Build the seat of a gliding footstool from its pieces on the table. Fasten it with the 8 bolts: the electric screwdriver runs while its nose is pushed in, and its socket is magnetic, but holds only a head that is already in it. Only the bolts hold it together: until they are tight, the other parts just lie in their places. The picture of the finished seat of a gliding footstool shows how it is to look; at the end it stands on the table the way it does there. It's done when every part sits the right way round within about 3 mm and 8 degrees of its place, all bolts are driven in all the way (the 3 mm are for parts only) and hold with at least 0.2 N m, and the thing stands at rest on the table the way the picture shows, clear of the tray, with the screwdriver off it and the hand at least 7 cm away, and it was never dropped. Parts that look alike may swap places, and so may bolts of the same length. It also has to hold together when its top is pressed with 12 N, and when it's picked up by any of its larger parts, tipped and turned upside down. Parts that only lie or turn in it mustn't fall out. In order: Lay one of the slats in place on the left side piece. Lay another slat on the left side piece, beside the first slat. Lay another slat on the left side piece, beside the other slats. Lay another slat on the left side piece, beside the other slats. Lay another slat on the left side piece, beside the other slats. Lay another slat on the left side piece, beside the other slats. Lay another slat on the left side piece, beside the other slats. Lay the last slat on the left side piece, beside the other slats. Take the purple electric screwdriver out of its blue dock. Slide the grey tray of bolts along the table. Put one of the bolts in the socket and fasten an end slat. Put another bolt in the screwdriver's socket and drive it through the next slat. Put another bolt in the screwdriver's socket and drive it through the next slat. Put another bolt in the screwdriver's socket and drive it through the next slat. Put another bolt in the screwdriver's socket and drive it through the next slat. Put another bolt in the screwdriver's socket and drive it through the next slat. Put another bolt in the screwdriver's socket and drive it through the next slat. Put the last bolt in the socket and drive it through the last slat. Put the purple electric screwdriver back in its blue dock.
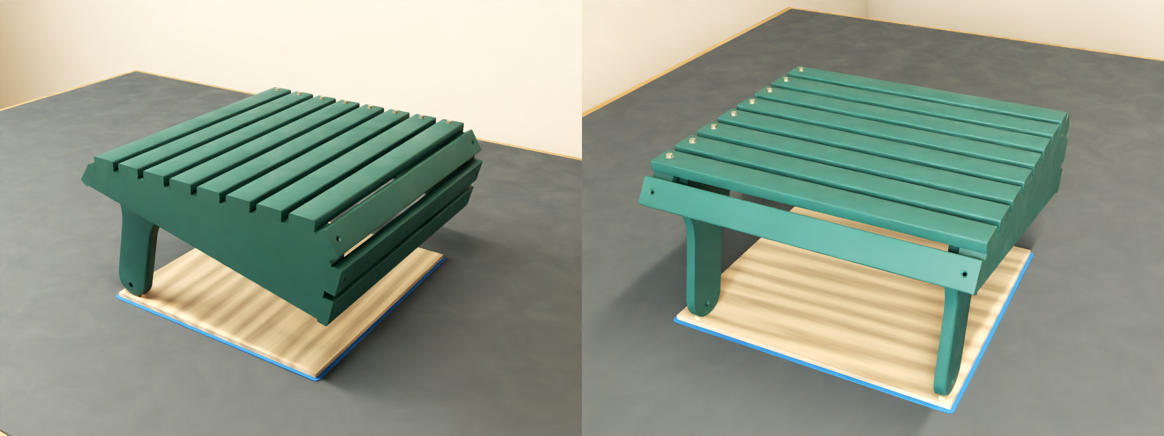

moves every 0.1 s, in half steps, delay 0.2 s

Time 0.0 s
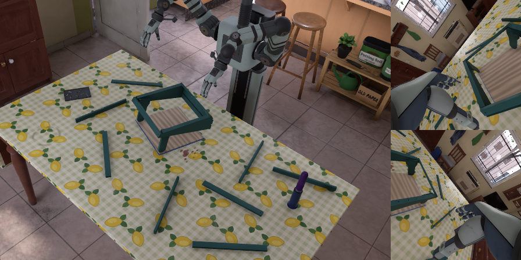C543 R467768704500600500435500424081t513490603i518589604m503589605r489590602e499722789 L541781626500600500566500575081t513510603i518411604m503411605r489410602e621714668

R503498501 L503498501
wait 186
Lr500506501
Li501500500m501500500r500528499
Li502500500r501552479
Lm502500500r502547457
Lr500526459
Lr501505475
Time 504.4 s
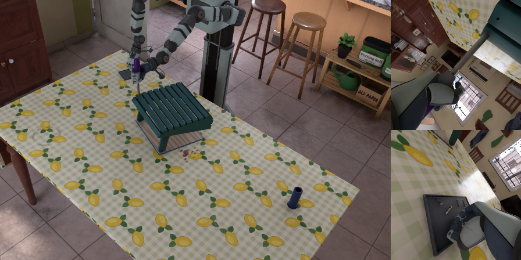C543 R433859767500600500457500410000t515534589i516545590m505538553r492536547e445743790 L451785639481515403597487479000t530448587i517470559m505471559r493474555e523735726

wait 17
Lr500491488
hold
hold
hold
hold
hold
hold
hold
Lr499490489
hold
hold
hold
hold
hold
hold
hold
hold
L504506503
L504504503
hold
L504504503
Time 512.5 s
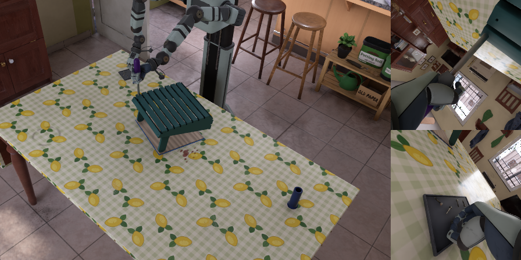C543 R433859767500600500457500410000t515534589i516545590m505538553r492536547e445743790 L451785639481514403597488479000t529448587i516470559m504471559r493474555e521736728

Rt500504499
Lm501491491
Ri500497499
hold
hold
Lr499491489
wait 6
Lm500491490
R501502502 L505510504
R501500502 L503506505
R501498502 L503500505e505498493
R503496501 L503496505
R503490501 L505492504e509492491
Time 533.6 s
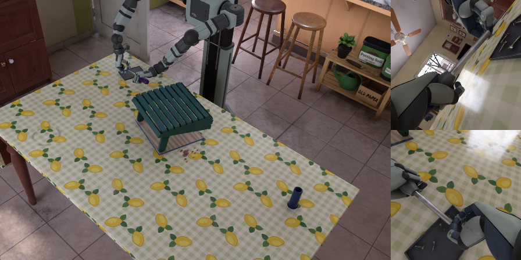C543 R425849753565576504441554440000t515535590i516545591m506538553r492536547e439743797 L440852721455580460575558531000t529448587i516470559m505471559r493474555e520770728

hold
Rt501513493
hold
Lm500491490
hold
hold
Lr499491489
Lm499491491
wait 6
Lm501491490
hold
Rt501509495i503488490
Rt500503499i501496498
Rt500499500i500501500
hold
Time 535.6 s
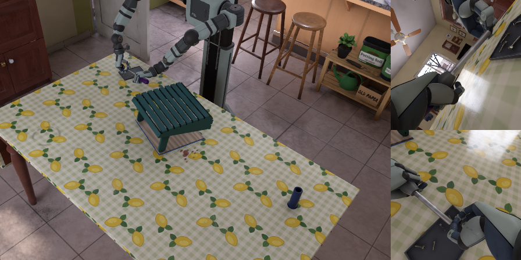C543 R425849753565575504441554440000t515535590i516545592m506538553r492536547e439743797 L440852721455580460575558531000t529448587i516470559m505471558r492474555e520770728

Rt500499500i500502500
Rt500498500
Rt500496500i499504500
Rt500495500i499504500
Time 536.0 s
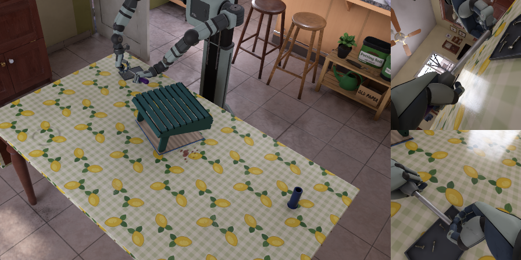C543 R425849753565575504441554440000t514533591i516546592m505538553r492536547e439743797 L440852721455580460575558531000t529448587i516470559m505471558r492474555e520770728

Rt500497500m500499503r500499503
Rt500498500i500502500m500499506r500498505
Rm500499507r500498506 Lm499491491
Rm500500505r500499505
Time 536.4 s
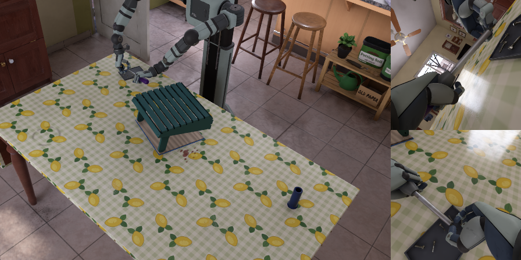C543 R425849753565576504441554440002t514529591i515550592m505537554r492535548e439743797 L440852721455580460575558531000t529448587i516470559m505471558r492474555e520770728

Rm500500504r500500504
hold
hold
hold
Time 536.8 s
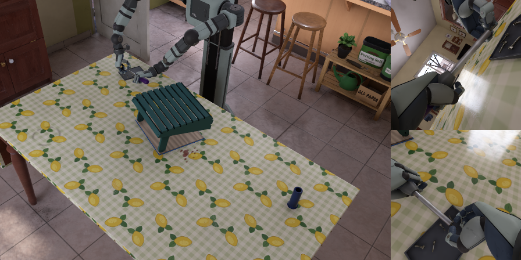C543 R425849753565575504441554440003t514528591i515551592m506536561r492534554e439743797 L440852721455580460575558531000t529448587i516470559m504471559r492474555e520770728

hold
Lm501491490
hold
hold
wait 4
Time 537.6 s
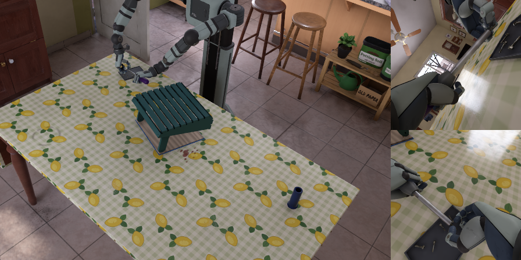C543 R425849753565575504441554440003t514528591i515551592m506536562r492534555e439743797 L440852721455580460575558531000t529448587i516470559m505471558r492474555e520770728

hold
hold
Lr500491489
hold
Lm499491491
hold
hold
hold
Lr499491489
hold
hold
Lm501491490
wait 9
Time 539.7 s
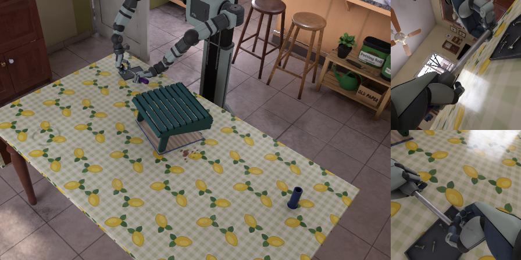C543 R425849753565575504441554440003t514528591i515551592m506536562r492534555e439743797 L440852721455580460575558531000t529448587i516470559m505471558r492474555e520770728

Lm499491491
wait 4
L511494492
L520492478
L528484464498498496500m500491490
L534476457495496491500
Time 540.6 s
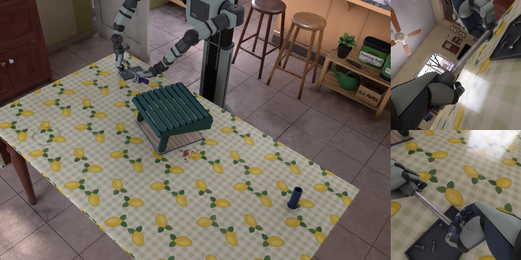C543 R425849753565575504441554440003t514528591i515551592m506536562r492534555e439743797 L441852720455580460575558531000t529448587i516470559m504471559r492474555e520770727

L533464451490494485500m501491490
L530454450483492477500
L527442449479490473500
L528432446478490471500
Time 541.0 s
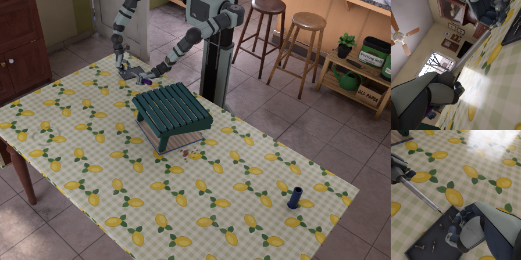C543 R425849753565575504441554440003t514528591i515551592m506536562r492534555e439743797 L447848711461581455578555531000t529448587i516470559m504471558r492474555e523763722

L525424441479490473500
L523420438479490473500
L520418437481492474500
L519414438481492474500e517458489
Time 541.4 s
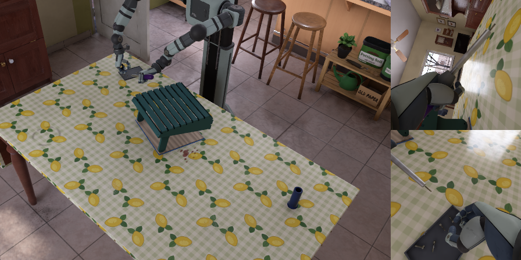C543 R425849753565575504441554440003t514528591i515551592m506536562r492534555e439743797 L452837701477579443585545528000t529448587i516470559m505471558r492474555e529754715

L520412439480492476500
L519412442480494476500i501491489
L517412443483494477500m499491491
L516414446483494477500
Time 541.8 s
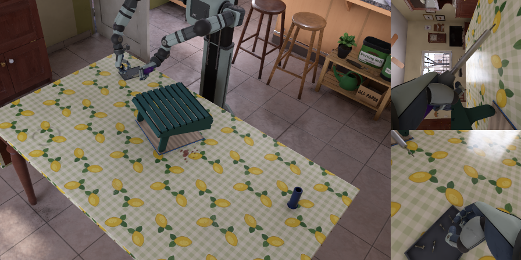C543 R426849753566575504441554440003t514528591i515551592m506536562r492534555e439743797 L457818685497571429591531528000t529448587i517470559m505471558r492474555e533745712

L516418446481494478500
L516420446480496476500e504468507
L517422443480496476500
L517420439480496475500
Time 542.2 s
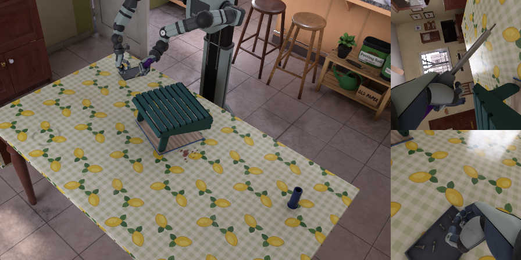C543 R426849753565575504441554440003t514528591i515551592m506536562r492534555e439743797 L460800673511560421594520528000t529448587i516470559m504471559r492474555e534734714

L517422439478496476500m500491490
L517426443475498475500
L516438450475498475500i502492488
L513452457478498476500
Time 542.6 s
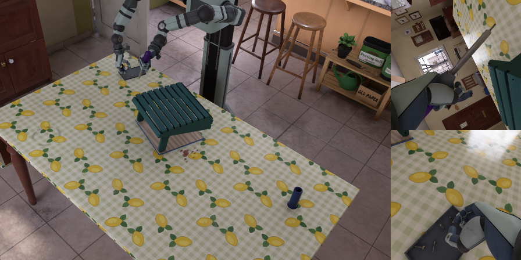C543 R426849753565576504441554440003t514528591i515551592m506536562r492534555e439743797 L464784660523544413596507528000t529448587i516470559m504471559r492474555e535727716

L512470464479498477500
L511486474481500481500
L509506484483500486500
L506520490488500491500m501491490
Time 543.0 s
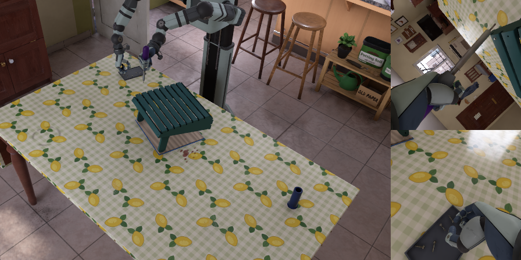C543 R426849753565576504441554440003t514528591i515551592m506536562r492534555e439743797 L466773650530524408595494529000t529448587i517470559m504471559r492474555e533725719

L504526495
L504526500499500498500
L505516502
hold
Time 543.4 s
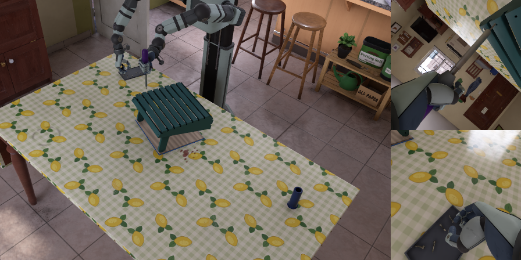C543 R425849753565576504441554440003t514528591i515551592m506536562r492534555e439743797 L467776647531513406595489530000t529448587i517470559m505471559r492474555e530729720

hold
Lm499491490
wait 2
Li501491489
hold
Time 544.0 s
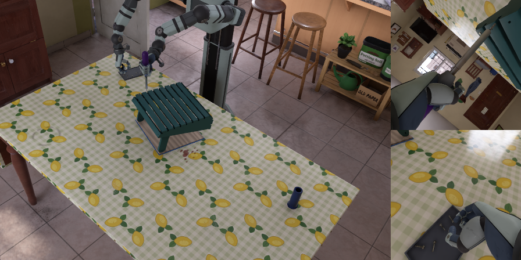C543 R425849753565576504441554440003t514528591i515551592m506536562r492534555e439743797 L467778647531512406595489530000t529448587i517470559m504471558r492474555e530730720

hold
Lr499491489
hold
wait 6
Lm501491491
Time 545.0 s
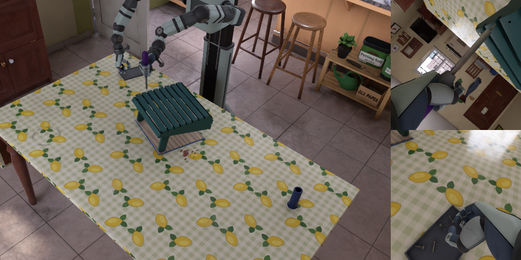C543 R425849753565576504441554440003t514528591i515551592m506536562r492534555e439743797 L467778647531512406595489530000t529448587i517470559m504471558r492474555e530730720

hold
hold
hold
Lm500491490
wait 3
Lm499491490
Li501492488
hold
hold
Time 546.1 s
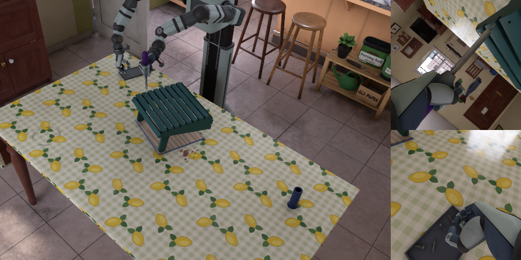C543 R425849753565576504441554440003t514528591i515551592m506536562r492534555e439743797 L467778647531512406595489530000t529448587i517470559m505471559r492474555e530730720

hold
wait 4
L502498499m500491490
L500498496
L498498492
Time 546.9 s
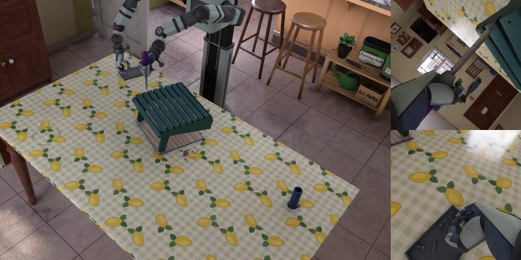C543 R425849753565576504441554440003t514528591i515551592m506536562r492534555e439743797 L467778647531512406595489530000t529448587i516470559m504471559r492474555e530730720

L498498492
L496498493
L498498492
Lm501491490
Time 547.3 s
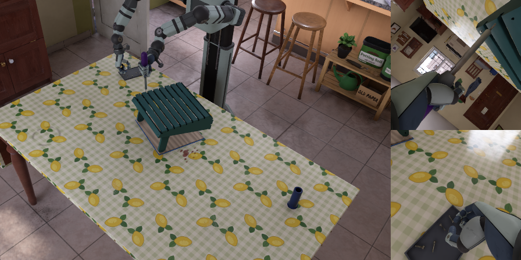C543 R425849753565576504441554440003t514528591i515551592m506536562r492534555e439743797 L466779645532512406595489530000t529448587i516470559m504471558r492474555e529732720

L504498498
hold
L503498501
L502498499
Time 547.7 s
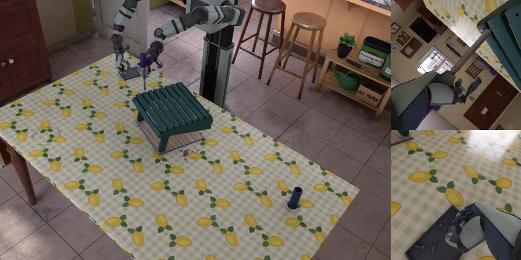C543 R425849753565575504441554440003t514528591i515551592m506536562r492534555e439743797 L465779644532512406595489530000t529448587i516470559m505471558r492474555e528733720

hold
L503498501m500491491
L503500501
hold
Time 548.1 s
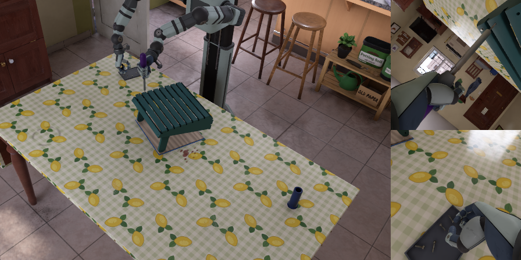C543 R425849753565576504441554440003t514528591i515551592m506536562r492534555e439743797 L465779643532512406595489530000t529448587i516470559m505471558r492474555e528733720

L502498499i501491489m499491490
L502498499
hold
L503500501
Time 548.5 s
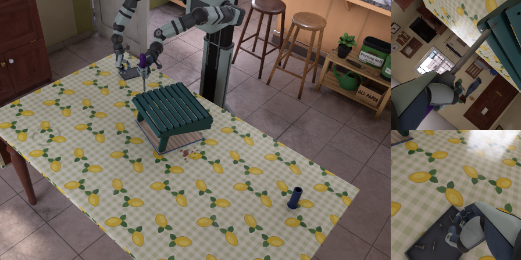C543 R425849753565576504441554440003t514528591i515551592m506536562r492534555e439743797 L465779643531512406595489530000t529448587i516470559m505471559r492474555e528734720

hold
L505500502
hold
L504502503
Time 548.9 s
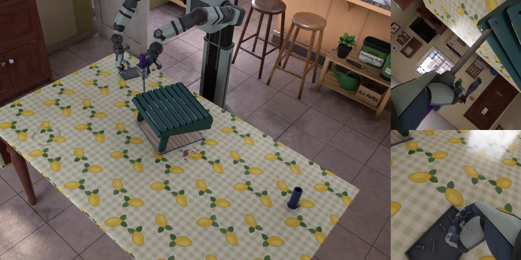C543 R426849753565576504441554440003t514528591i515551592m506536562r492534555e439743797 L464779642532512406595489530000t529448587i516470559m504471559r492474555e528734720

L504504503i502492489
L505506504
L503498501m501491490
hold
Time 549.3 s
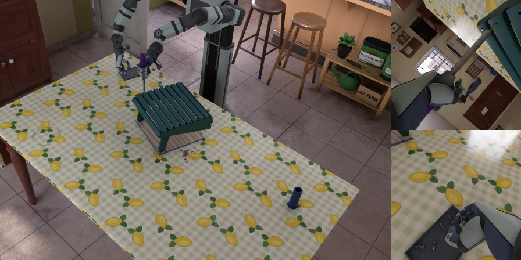C543 R426849753565576504441554440003t514528591i515551592m506536562r492534555e439743797 L465780643531513406595489530000t529448587i516470559m504471559r492474555e528734720

L503498501
hold
hold
hold
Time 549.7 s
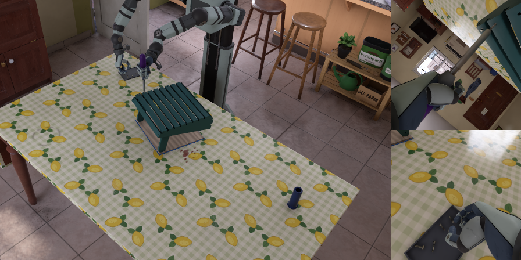C543 R425850753565575504441554440003t514528591i515551592m506536562r492534555e439743797 L464780642531513406595489530000t529448587i517470559m505471559r492474555e528734720

Lr500491488
hold
hold
Lm499491490
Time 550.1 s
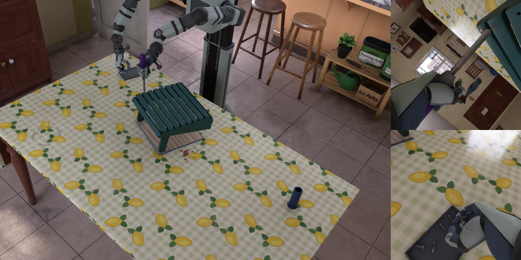C543 R426849753565576504441554440003t514528591i515551592m506536562r492534555e439743797 L465780643531512406595489530000t529448587i517470559m505471559r492474555e528734720

hold
hold
hold
Lr499491489
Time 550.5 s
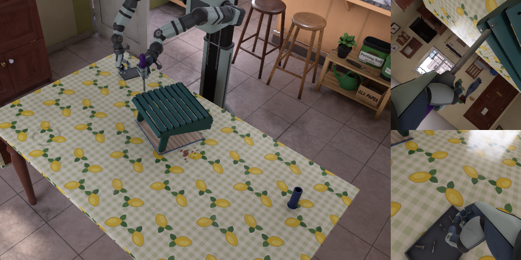C543 R425849753565576504441554440003t514528591i515551592m506536562r492534555e439743797 L464780643531512406595489530000t529448587i517470559m504471558r493474555e528734720

Li501491489
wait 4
Lm500491491
L505498504
hold
L506498503
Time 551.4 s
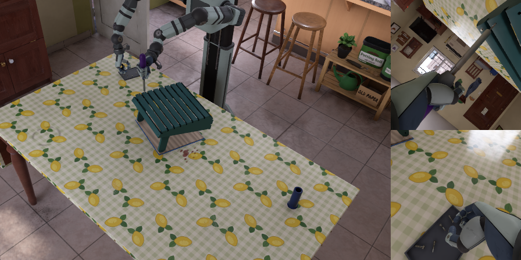C543 R425849753565575504441554440003t514528591i515551592m506536562r492534555e439743797 L464780643531512406595489530000t529448587i517470559m504471559r493474555e528734720

L506498503
L505500504
hold
L501500502r499491489
